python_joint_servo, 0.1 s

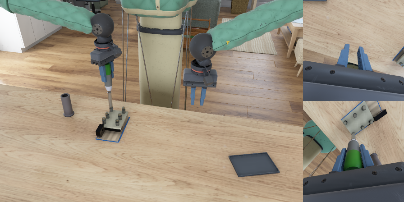R joints 77 40 -105 127 -113 78 21, 533 -71 204, 0 1 -100, 94 -34 0, 32. L joints 84 61 -114 122 70 -67 -105, 588 295 180, 0 0 -100, 15 -99 0, 22. Torso joints 852. Base. Camera 1413 334 721, -81 -21 -55, -24 97 0
right.servo_j([1.342, 0.693, -1.829, 2.212, -1.970, 1.355, 0.364])
right.gripper.move(0.032)
left.servo_j([1.467, 1.058, -1.988, 2.137, 1.221, -1.176, -1.826])
left.gripper.move(0.022)
torso.move(0.852)
base.move(0.000, 0.000, 0.000)

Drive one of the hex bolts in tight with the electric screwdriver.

right.servo_j([1.345, 0.692, -1.829, 2.213, -1.969, 1.361, 0.365])
right.gripper.move(0.000)
